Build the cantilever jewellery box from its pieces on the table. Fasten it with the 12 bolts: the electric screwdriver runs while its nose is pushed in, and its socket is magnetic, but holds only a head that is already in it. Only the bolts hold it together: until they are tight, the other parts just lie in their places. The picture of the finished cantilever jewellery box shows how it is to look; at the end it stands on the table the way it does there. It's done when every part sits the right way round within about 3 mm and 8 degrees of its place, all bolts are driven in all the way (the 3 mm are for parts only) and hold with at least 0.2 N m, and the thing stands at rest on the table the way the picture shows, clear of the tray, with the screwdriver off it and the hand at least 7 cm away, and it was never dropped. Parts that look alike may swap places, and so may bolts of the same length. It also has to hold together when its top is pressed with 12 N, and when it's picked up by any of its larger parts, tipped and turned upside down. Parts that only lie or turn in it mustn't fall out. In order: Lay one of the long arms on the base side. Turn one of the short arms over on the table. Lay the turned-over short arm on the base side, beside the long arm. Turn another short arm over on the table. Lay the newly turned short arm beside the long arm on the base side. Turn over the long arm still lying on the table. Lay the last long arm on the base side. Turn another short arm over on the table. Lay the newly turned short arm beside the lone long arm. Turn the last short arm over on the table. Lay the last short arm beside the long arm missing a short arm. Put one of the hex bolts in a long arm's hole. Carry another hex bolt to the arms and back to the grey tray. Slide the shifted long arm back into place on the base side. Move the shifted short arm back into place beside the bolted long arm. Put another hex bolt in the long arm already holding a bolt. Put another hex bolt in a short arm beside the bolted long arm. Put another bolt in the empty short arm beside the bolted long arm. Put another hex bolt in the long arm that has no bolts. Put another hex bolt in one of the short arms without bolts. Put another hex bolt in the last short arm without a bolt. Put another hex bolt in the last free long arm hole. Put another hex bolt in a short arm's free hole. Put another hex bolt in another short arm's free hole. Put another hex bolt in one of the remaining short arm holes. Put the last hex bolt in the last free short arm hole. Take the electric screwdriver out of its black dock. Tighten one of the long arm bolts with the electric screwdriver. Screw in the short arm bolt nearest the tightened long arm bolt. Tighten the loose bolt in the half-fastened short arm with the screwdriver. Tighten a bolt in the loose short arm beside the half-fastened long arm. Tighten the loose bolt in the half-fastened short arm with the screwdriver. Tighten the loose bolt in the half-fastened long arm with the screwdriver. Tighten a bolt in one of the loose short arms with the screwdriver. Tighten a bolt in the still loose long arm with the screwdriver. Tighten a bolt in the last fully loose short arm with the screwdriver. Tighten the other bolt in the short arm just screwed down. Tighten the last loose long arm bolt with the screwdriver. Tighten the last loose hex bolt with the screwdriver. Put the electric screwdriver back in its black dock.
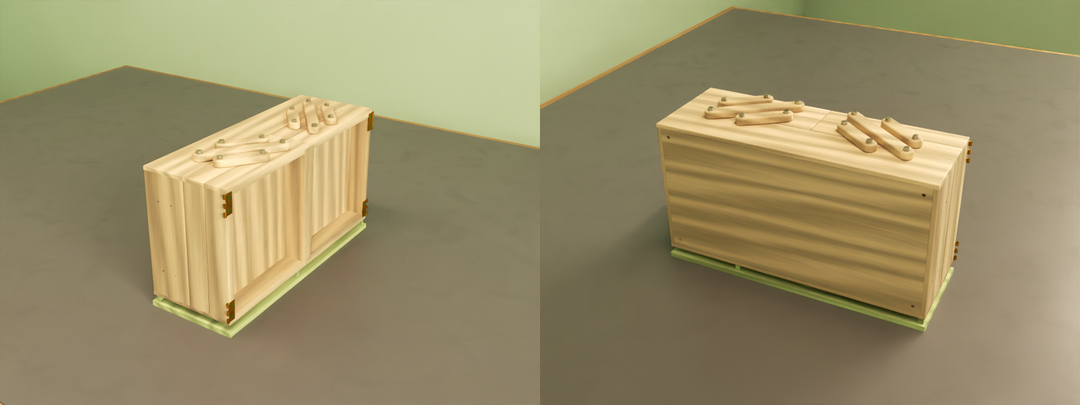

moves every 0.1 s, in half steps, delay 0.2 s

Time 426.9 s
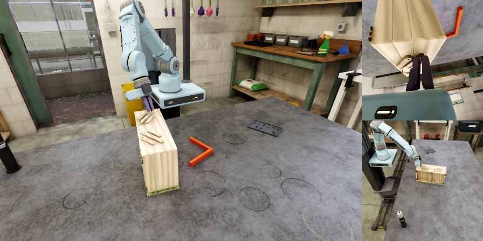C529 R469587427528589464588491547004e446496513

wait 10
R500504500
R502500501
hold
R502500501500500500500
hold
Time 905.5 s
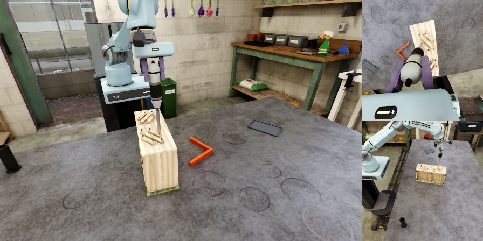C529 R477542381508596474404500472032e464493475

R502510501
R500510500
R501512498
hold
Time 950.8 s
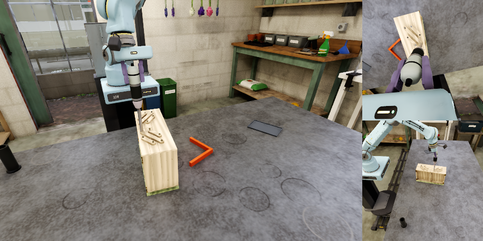C529 R461545386508596475404500472032e454481479

hold
R501512498
hold
hold
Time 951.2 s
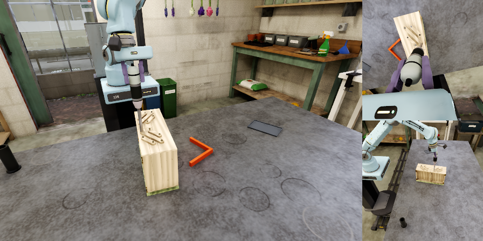C529 R461545386508596474404500472032e454481480

R502512501
R502514501
hold
hold
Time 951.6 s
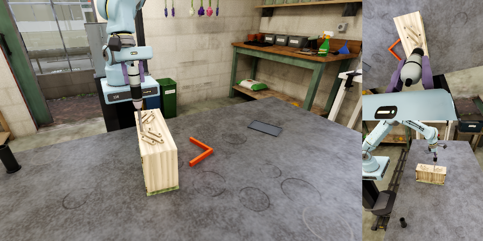C529 R461545387508596474404500472032e454481480

R501512498
hold
hold
hold
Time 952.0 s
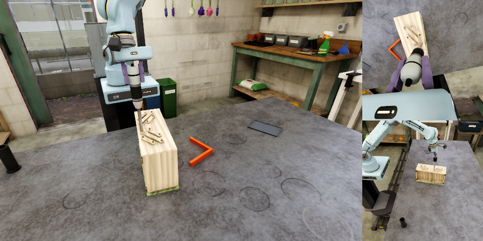C529 R461545386508596475404500471032e454481479

hold
hold
Re520514501
hold
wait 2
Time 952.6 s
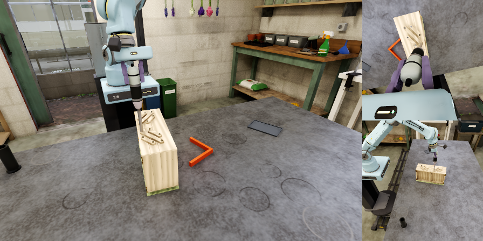C529 R461545386508596475404501471032e456482480

hold
hold
hold
hold
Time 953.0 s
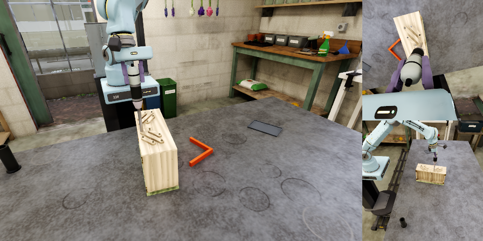C529 R461545386508596474404500472032e456482480

hold
R501506498
R501496498
R500486500
R502480501
R510476503
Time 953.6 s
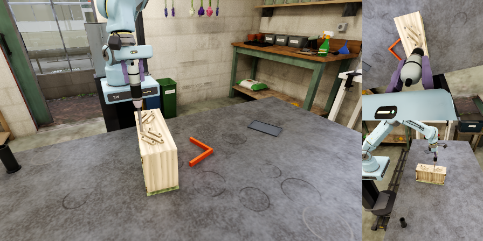C529 R462544386507597475404500472032e456482480

R520480508
R527492509
R525496508
R515498506
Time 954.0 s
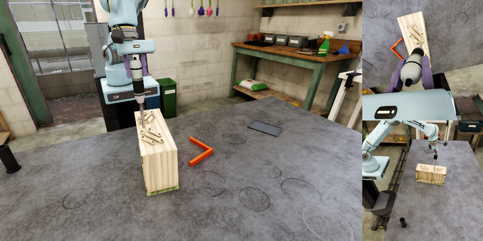C529 R466540388507597475404500472032e457481481

R512498504
R507498504
hold
hold
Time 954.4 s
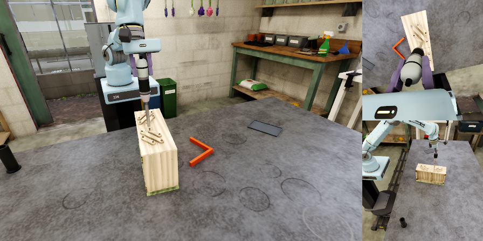C529 R468540388507597475404500472032e459482482

hold
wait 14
R500504500
R500508500
R500508500
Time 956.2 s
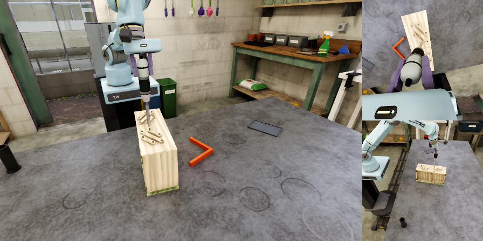C529 R468541388508597475404500472032e459482482

R500504500
R500506500
R500508500
R500510500
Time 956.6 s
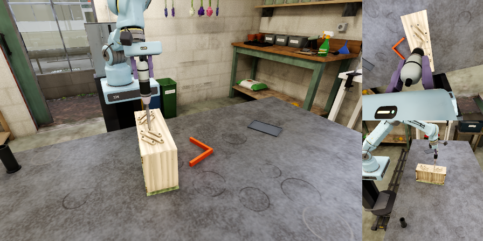C529 R468542388508596475404500472032e459482482

R500510500
R500510500
R502510501
R502512501
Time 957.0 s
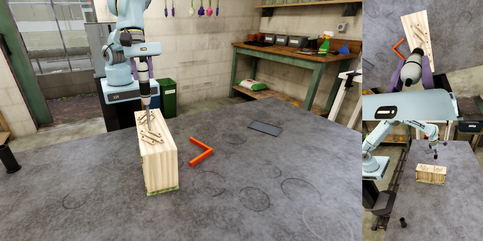C529 R468543388508596474404500472032e459482482

hold
hold
R500510500
R500512500
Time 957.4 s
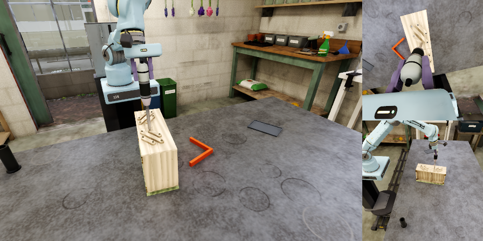C529 R468543388508596474404500472032e459482482

hold
R502510501
R503512499
hold
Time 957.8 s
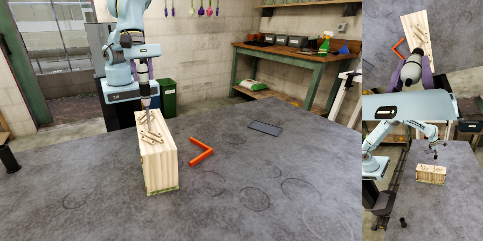C529 R468544388508596474404500472032e459482482

R500512500
hold
R502512501
hold
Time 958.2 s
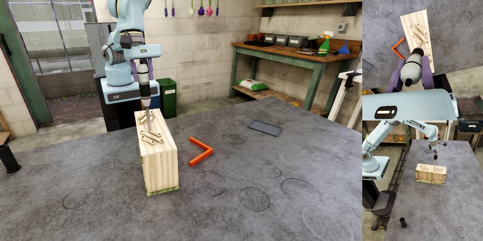C529 R468544388508596474404501472032e459482482

R503514499
hold
hold
R502512501
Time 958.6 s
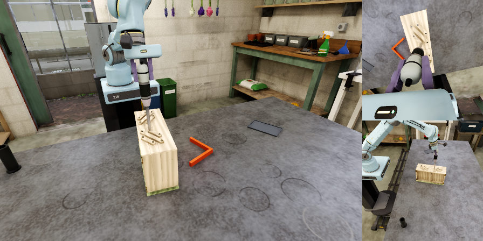C529 R468544388508596474404500472032e459483482

hold
hold
R501514498
hold
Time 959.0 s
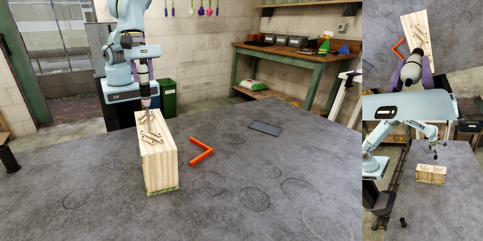C529 R468544388508596474404500472032e459482482

hold
R502512501
R502514501
hold
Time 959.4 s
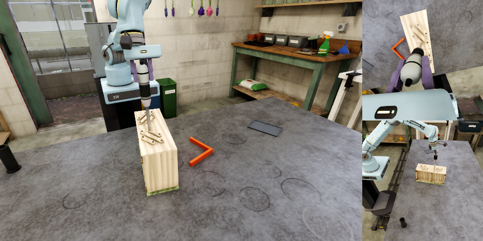C529 R468545388508596474404500472032e459483482

hold
hold
hold
hold
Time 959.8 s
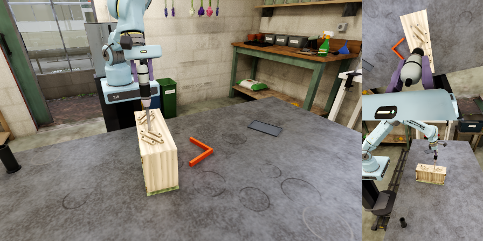C529 R468545388508596474404500472032e459483482

hold
hold
hold
R502514501
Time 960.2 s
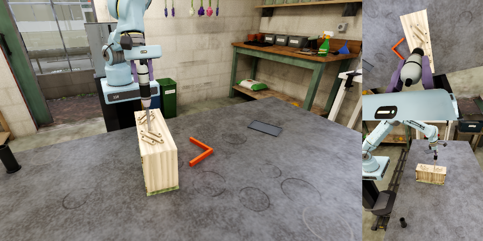C529 R468545388508596474404500472032e459483482

hold
hold
hold
hold
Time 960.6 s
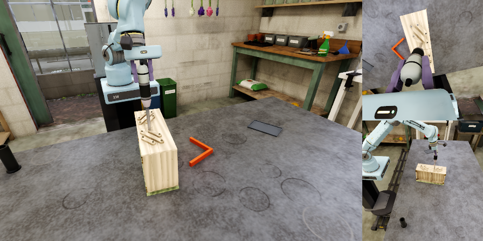C529 R468545388508596474404500472032e459483482

hold
hold
R501514498
hold
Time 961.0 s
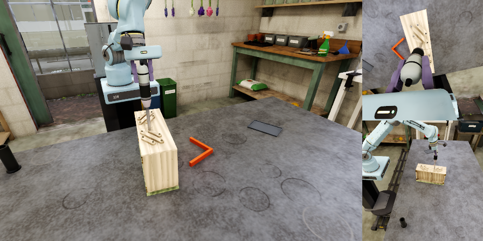C529 R468545388508596474404500472032e459483482

hold
hold
hold
R502514501
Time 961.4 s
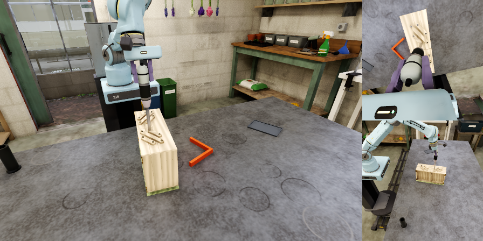C529 R468545388508596474404501472032e459483482

hold
hold
hold
hold
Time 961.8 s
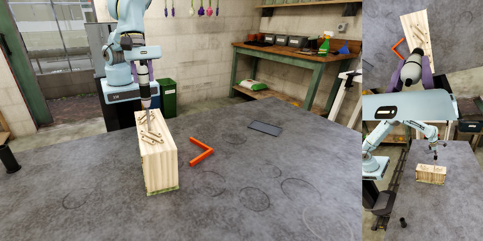C529 R468545388508596474404500472032e459483482

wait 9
R503512499
R503504499
R501494498
R500492500
R502494501
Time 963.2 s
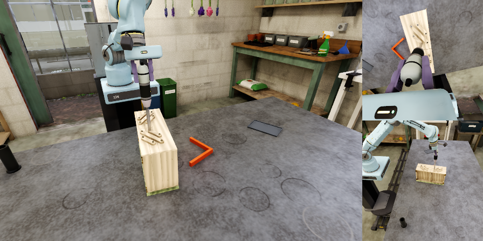C529 R468544388508596475404500472032e459483482

R502490501
R499488502
hold
hold
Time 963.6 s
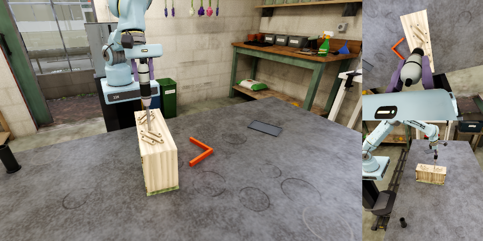C529 R468543388507597475404500472032e459483482

hold
hold
hold
hold
hold
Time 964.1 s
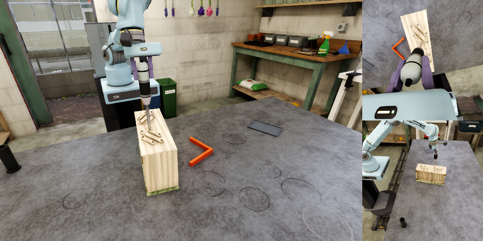C529 R468543388507597475404500472032e459482482

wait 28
R500496500
R500486500
R497474501
R481472502500502500500
R460480500500508500500
R432492501500514500500
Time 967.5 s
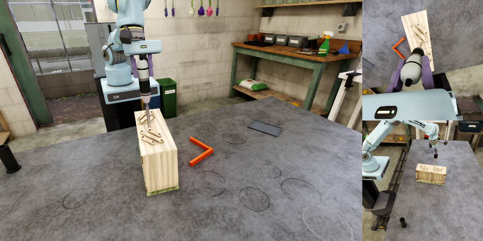C529 R467539388507597475404500472032e458481482

R411496504500516500500
R400496507501518498500
R399496509501520498500
R399496509500520500500
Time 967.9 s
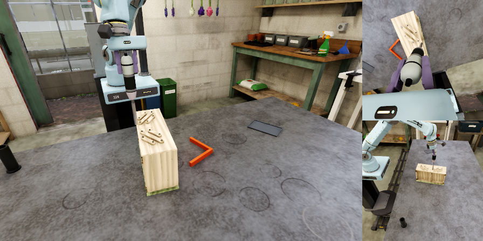C529 R451538389505597474402500482032e452477483

R396496510499520502500
R395494507500520500500
R398494506500520500500
R400494507500520500500
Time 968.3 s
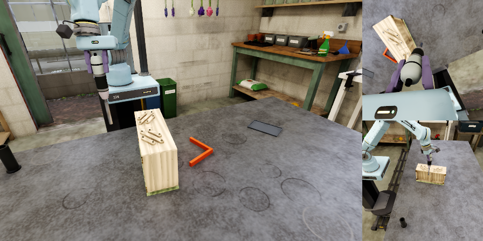C529 R426537391500597474400500499032e445473482

R398496511500520500500
R406498508500518500500
R417500505500514500500
R424502504500514500500
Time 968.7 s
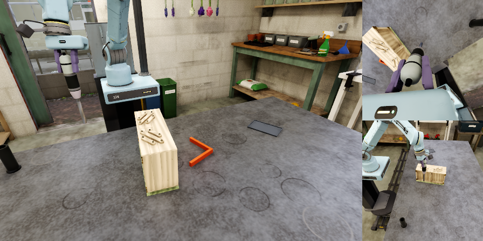C529 R407537392497597474401500511032e438472479

R429500506500514500500
R425502506500514500500
R413508507500518500500
R399512509500520500500
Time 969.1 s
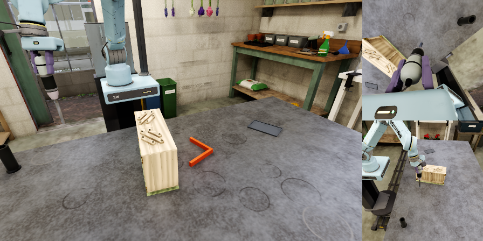C529 R391537393494597475402500522032e432473475

R396514510500520500500
R397516508500518500500
R400518507500518500500
R401518505500520500500
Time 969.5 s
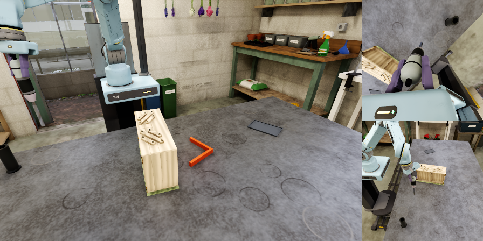C529 R367541395490597476407500537032e423476469

R402518506500520500500
R403520504500518500500
R402522503498518499500
R413520503498516499500
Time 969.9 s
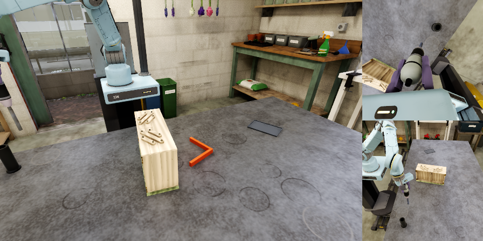C529 R348545396487597478413500549032e411482461

R430518505500512500500
R454526506499508502500
R471542503499506502500
R488550501500504500500
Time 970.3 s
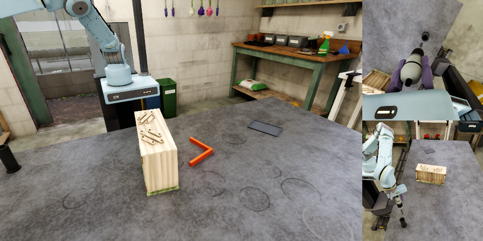C529 R330550396485597479418500558032e401488457

R497552501
R500552500
R503554499
R502554501
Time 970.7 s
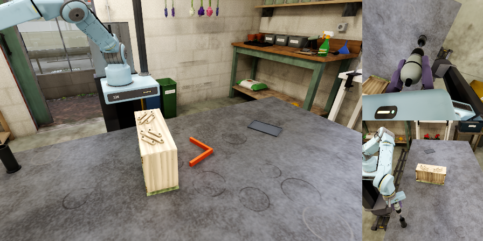C529 R328563396485597479420500560032e400493453

R500554504
R498552504
R499554502
R499550502
